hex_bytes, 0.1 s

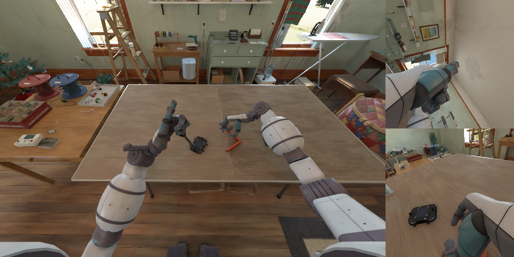R 215 659 503, -39 77 -50, -65 16 75, 20, tips 24 29 133, 25 85 136, 9 54 93. L -5 340 298, 86 -43 -28, -20 21 -96, 0, tips 87 -116 98, 31 -46 92, 7 -42 82. Base. Head 0 50. Camera 1492, 0 77 64, 100 0 0

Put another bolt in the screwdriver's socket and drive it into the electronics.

72F7587B277E7A989EE5B8008008008058197FD8008008008CF81377881787985DFFF800800800800800800800800800800800800800800
